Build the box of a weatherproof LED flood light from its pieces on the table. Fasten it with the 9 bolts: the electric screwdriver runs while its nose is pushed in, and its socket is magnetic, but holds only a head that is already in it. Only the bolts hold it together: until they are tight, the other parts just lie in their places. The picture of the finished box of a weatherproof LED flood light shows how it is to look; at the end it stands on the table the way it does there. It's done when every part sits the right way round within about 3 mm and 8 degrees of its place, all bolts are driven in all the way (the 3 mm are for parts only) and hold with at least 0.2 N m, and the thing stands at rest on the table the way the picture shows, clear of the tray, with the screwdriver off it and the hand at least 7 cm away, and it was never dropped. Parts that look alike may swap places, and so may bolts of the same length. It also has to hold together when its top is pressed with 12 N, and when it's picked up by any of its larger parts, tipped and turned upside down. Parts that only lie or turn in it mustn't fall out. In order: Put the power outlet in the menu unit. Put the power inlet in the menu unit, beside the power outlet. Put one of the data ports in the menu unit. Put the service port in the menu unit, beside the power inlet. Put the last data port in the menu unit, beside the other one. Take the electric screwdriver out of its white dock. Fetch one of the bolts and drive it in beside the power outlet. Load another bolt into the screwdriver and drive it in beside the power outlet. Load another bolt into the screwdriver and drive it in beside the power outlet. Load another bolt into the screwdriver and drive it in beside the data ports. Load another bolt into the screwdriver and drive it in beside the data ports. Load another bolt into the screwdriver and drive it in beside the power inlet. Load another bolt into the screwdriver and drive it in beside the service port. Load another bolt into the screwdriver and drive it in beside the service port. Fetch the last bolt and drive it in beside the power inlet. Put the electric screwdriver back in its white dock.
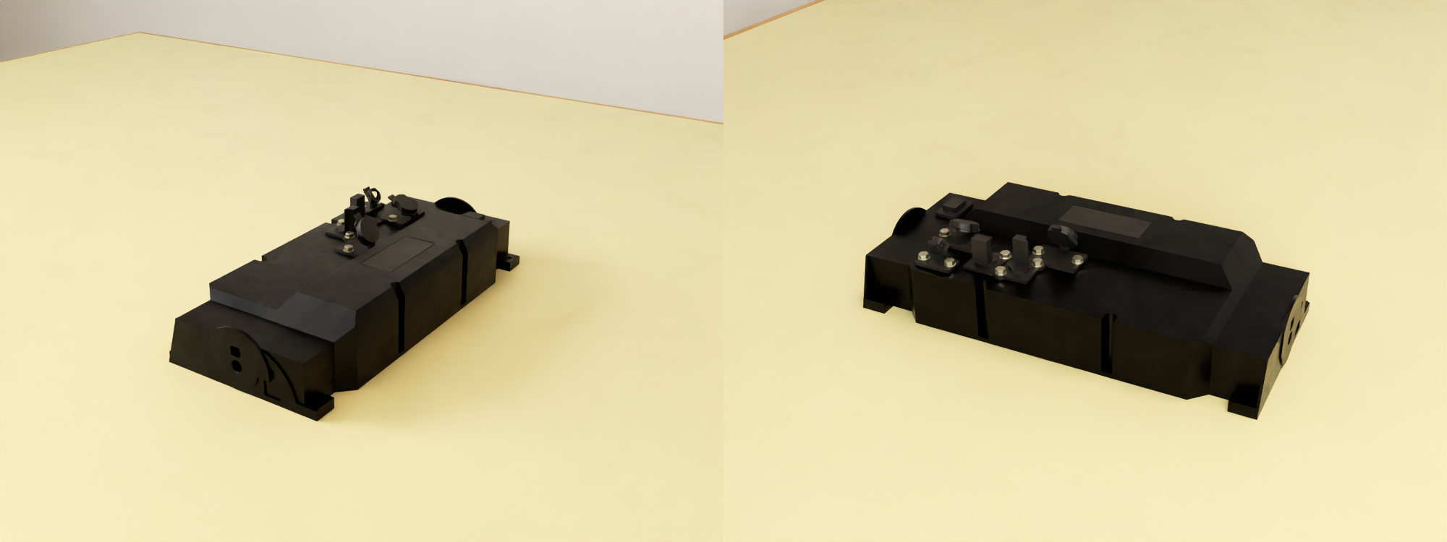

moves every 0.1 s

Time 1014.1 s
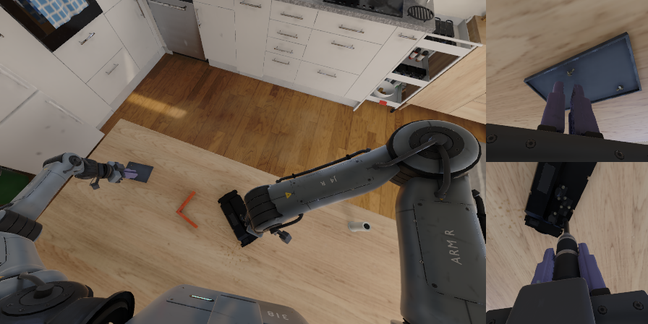C568 R511664254501600499541501591030e572562277 L353706315527594521440500580012e360601244 E510568

L500500500
hold
hold
hold
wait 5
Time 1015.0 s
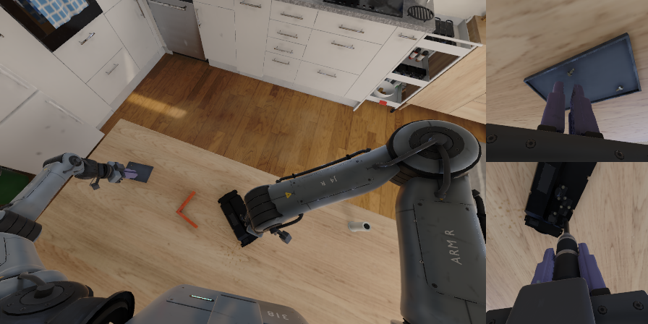C568 R511664254501600499541501591030e572562277 L353706315527594521439500579012e360601244 E510568

hold
hold
hold
hold
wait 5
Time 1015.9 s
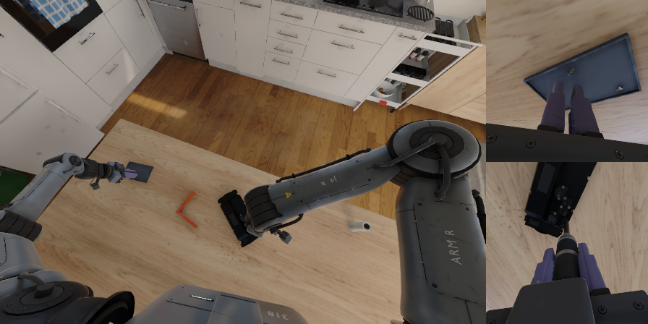C568 R511664254501600499541501591030e572562277 L353706315527594521439500579012e360601244 E510568

hold
hold
hold
hold
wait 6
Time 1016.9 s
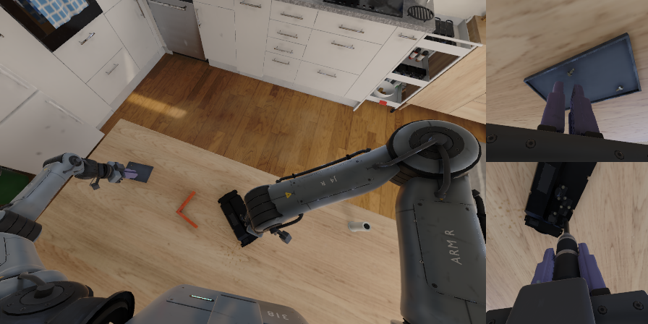C568 R511664254501600499541501591030e572562277 L353706315527594521439500579012e360601244 E510568

hold
hold
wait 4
L500501500
L500505500
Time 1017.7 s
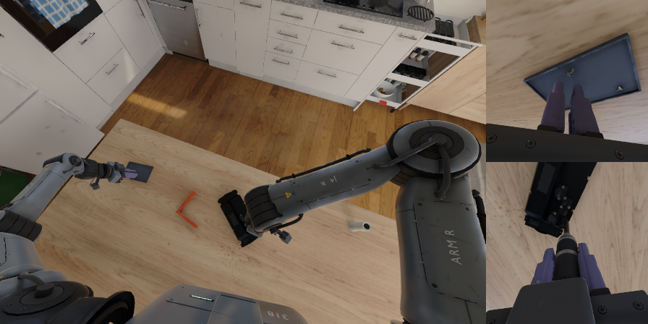C568 R511664254501600499541501591030e572562277 L353706315527594521439500579012e360601244 E510568

L499512501
L499515501500500501500
L500511501
hold
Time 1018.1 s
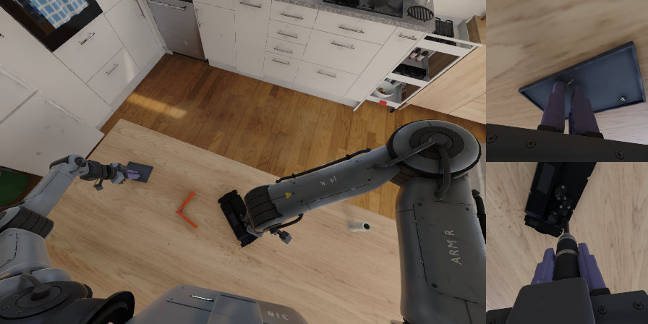C568 R511664254501600499541501591030e572562277 L352711315526594521439499579012e362604246 E510568

hold
hold
hold
hold
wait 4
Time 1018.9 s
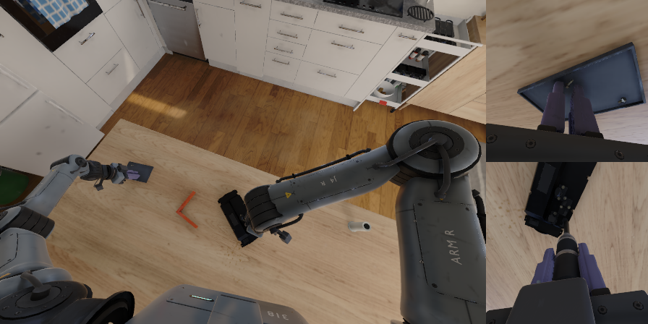C568 R511664254501600499541501591030e572562277 L352711315526594521439499579012e363605246 E510568

hold
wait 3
L500500500500500500495
hold
hold
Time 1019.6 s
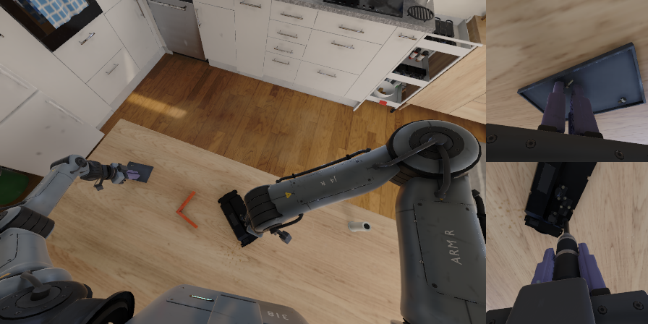C568 R511664254501600499541501591030e572562277 L352711315526594521439499579006e363605246 E510568

hold
L500500500500500500497
hold
hold
L500499500
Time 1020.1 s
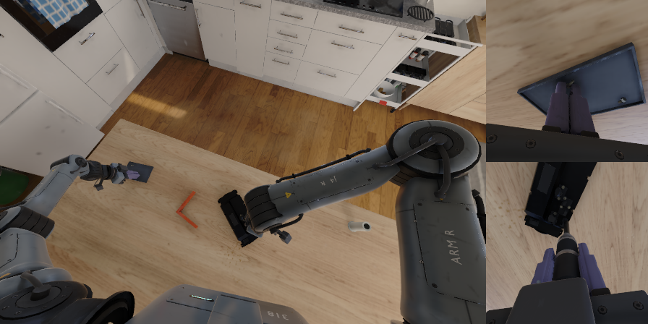C568 R511664254501600499541501591030e572562277 L352711315526594521439499579006e362605246 E510568

L500497500
L500492500
L499487500
L499483500
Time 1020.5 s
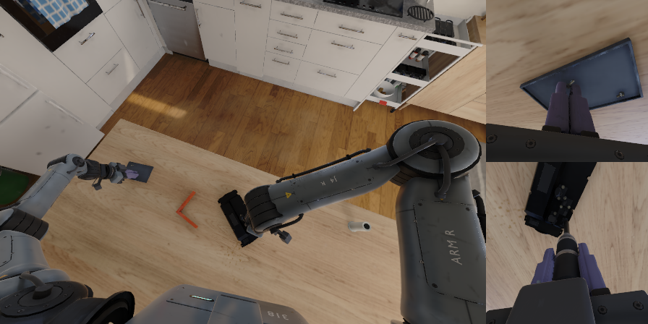C568 R511664254501600499541501591030e572562277 L352709315526594521439499579006e361602245 E510568

L500481500
L500483501
L501487501
L501493500
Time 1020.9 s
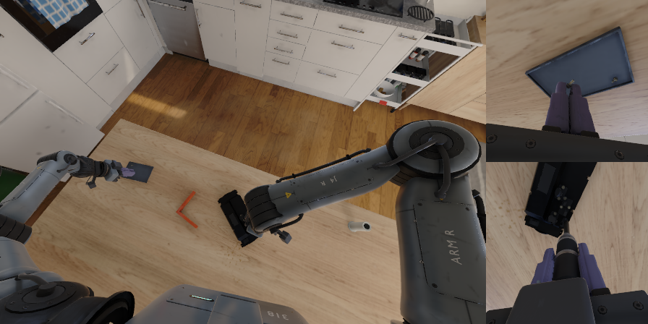C568 R511664254501600499541501591030e572562277 L352701316526594521439499579006e357597242 E510568

L500497500
hold
hold
hold
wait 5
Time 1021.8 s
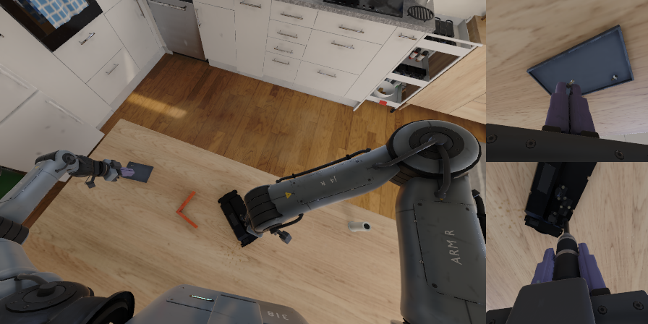C568 R511664254501600499541501591030e572562277 L352700316526594521439499579006e357597242 E510568

hold
hold
hold
hold
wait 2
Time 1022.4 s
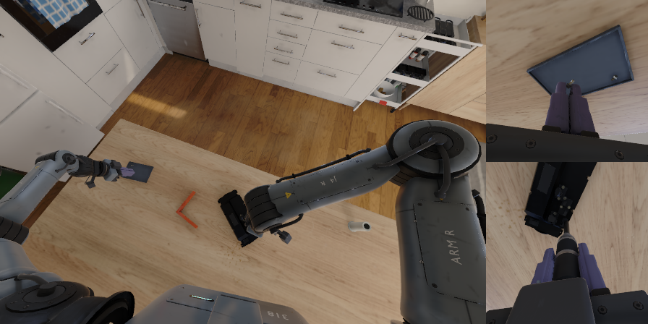C568 R511664254501600499541501591030e572562277 L352700316526594521439499579006e357597242 E510568

hold
hold
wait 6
L500501500500498500500
L500502501500495500500
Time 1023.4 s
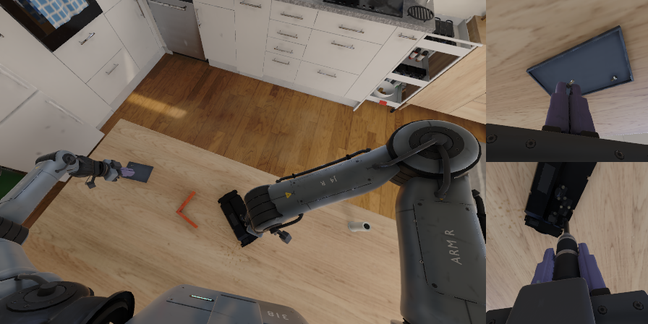C568 R511664254501600499541501591030e572562277 L352701316526594522437499578006e357597242 E510568

L501503503500491500500
L501504504500487500500
L501505506500483501500
L500507508500478501500
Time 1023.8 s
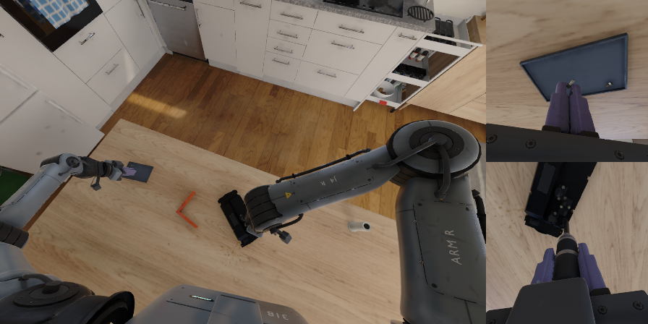C568 R511664254501600499541501591030e572562277 L353703318520594526422499562006e357598239 E510568

L500507508500478500500
L500506506501482500500
L500504505501487500500
L500503502500492500500
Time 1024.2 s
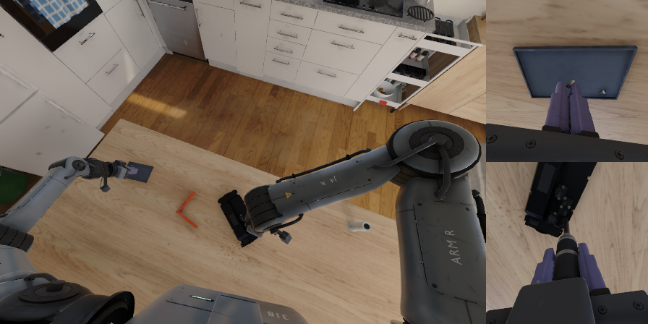C568 R511664254501600499541501591030e572562277 L353705320512594531409499541006e357601237 E510568

L500501502500496500500
L500500501500498500500
hold
hold
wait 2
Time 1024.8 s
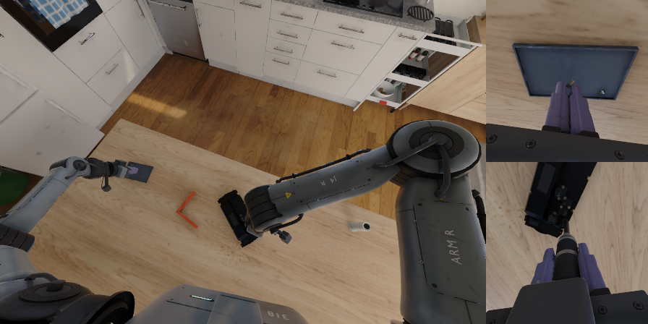C568 R511664254501600499541501591030e572562277 L353705321512594531408499538006e358602237 E510568

hold
hold
hold
hold
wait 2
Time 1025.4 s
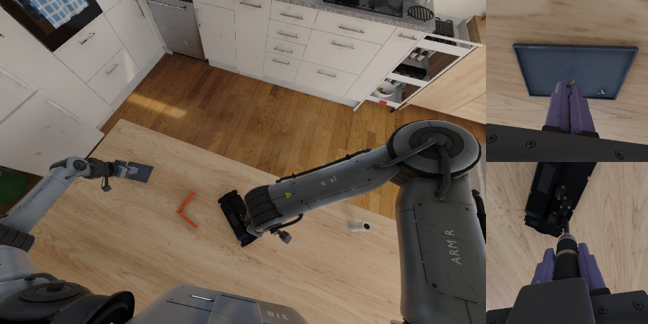C568 R511664254501600499541501591030e572562277 L353705321512594531408499538006e358602237 E510568

L500501500
L500502500
L501504500
L501507500
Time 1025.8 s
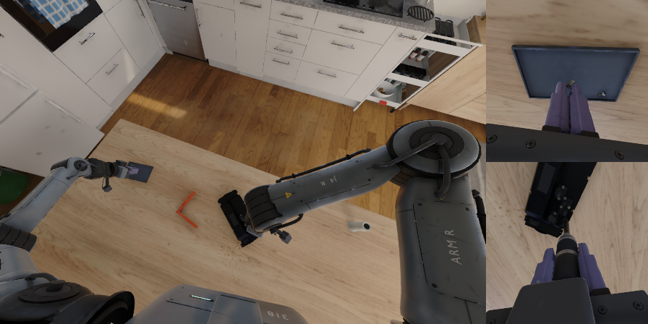C568 R511664254501600499541501591030e572562277 L353706320512594531408499538006e358602237 E510568

L500509500
L500510500
L500509500
L500507500
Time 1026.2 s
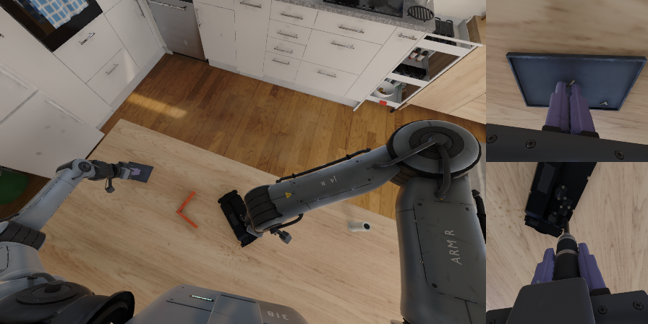C568 R511664254501600499541501591030e572562277 L353710320512594531408499538006e360605238 E510568

L499504500500500500514
L499501500500500500506
L500500500
hold
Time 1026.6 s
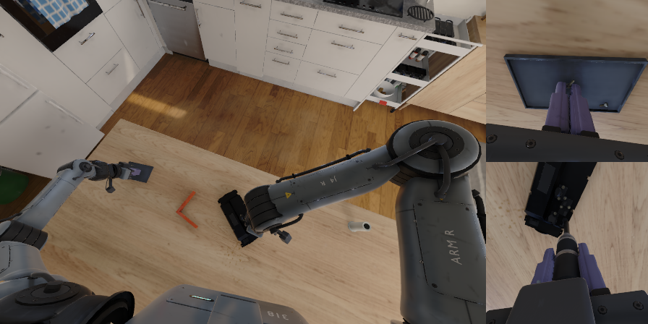C568 R511664254501600499541501591030e572562277 L353711320512594531408499538009e360606239 E510568

hold
hold
hold
L500497500
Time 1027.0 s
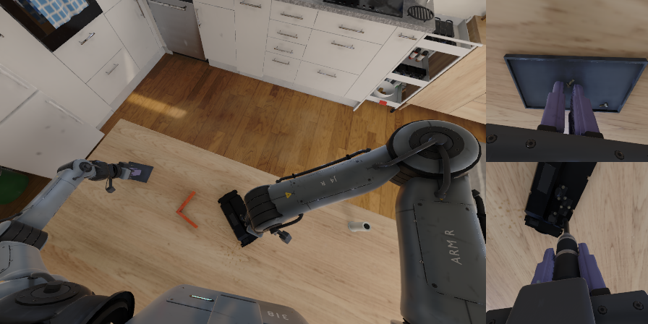C568 R511664254501600499541501591030e572562277 L353711320512594531408499538012e360606239 E510568

L500494500
L500490500
L500488500
L499490500
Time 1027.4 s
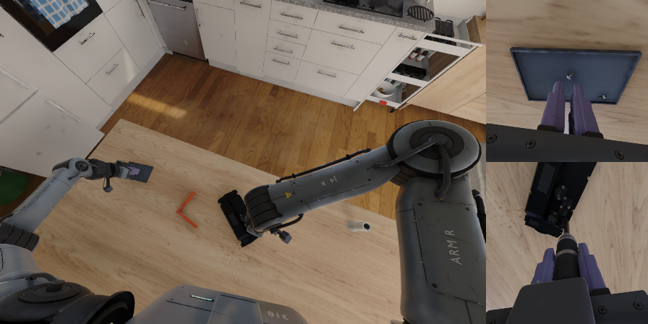C568 R511664254501600499541501591030e572562277 L353707320512594531408499538012e358603237 E510568

L500493500
hold
hold
hold
hold
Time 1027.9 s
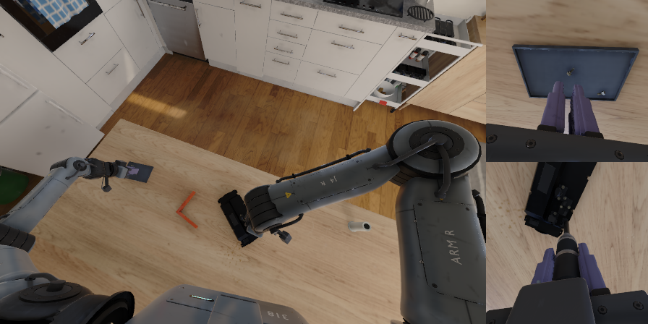C568 R511664254501600499541501591030e572562277 L353705320512594531408499538012e358602237 E510568

hold
hold
hold
hold
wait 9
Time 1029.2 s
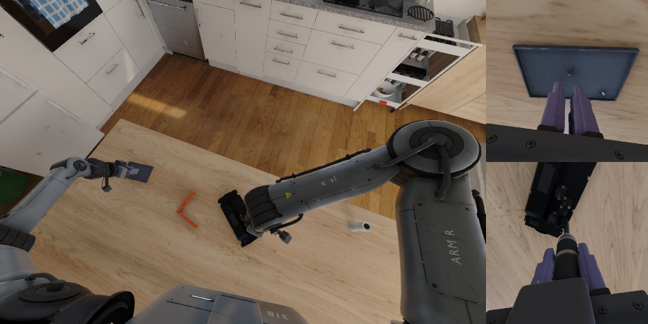C568 R511664254501600499541501591030e572562277 L353705320512594531408499538012e358602237 E510568

hold
hold
hold
hold
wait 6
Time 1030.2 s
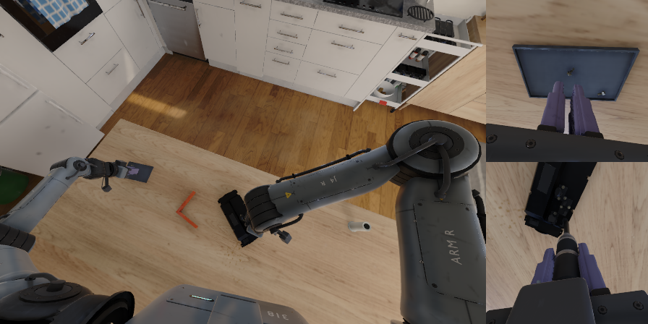C568 R511664254501600499541501591030e572562277 L353705320512594531408499538012e358602237 E510568

hold
hold
hold
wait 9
L500500501500502501503
